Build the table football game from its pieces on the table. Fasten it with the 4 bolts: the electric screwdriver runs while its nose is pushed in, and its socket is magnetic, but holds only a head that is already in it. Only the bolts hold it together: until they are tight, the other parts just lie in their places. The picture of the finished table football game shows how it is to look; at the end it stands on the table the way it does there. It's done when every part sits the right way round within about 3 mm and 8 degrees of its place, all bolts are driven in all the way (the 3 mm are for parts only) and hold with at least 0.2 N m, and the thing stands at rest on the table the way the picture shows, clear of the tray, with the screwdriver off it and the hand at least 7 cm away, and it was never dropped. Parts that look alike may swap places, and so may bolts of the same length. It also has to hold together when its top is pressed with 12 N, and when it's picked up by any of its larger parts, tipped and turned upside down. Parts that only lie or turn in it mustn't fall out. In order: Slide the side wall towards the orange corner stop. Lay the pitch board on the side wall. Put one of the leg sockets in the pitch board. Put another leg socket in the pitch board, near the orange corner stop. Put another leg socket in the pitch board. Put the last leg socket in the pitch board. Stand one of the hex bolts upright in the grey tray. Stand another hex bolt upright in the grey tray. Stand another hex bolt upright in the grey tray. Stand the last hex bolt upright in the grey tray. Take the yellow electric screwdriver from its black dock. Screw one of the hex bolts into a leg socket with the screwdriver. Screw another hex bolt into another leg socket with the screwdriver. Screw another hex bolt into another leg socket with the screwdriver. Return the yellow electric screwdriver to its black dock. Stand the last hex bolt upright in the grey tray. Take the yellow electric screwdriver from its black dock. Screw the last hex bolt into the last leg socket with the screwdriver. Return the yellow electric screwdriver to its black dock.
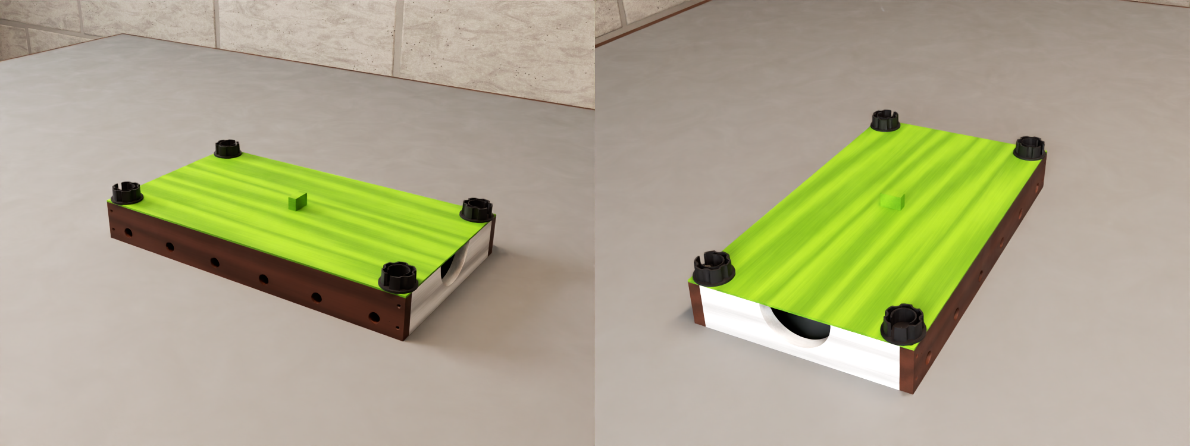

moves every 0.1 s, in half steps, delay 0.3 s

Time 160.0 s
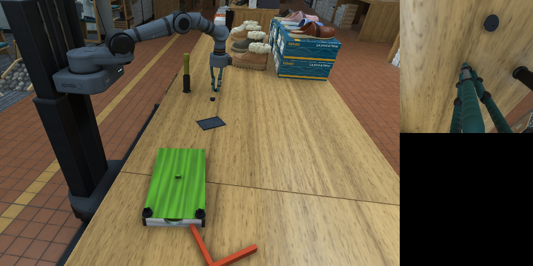C534 R520648580499600500440499420023e471555553

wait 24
R500498500
R497488501
R495474496
R489458476500504500500
R482452450500506500500
R475466427500508500500
R467484412499512502500
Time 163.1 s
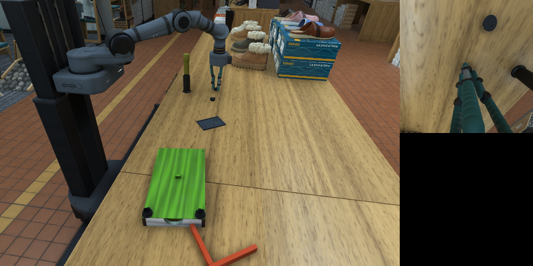C534 R519645580499600500440500420023e471553553

R462494408499512502500
R460494408501512503500
R460494406499512502500
R463492405499512502500
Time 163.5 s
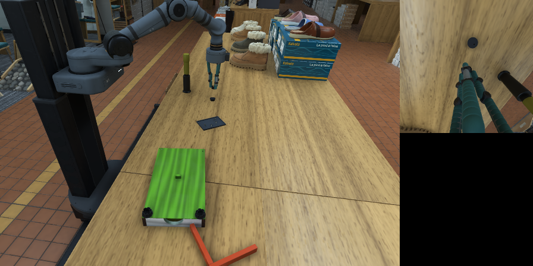C534 R514638565500600500435500424023e467539541

R463494405499512504500
R463494405499512504500
R467494406499512502500
R469494406499512502500
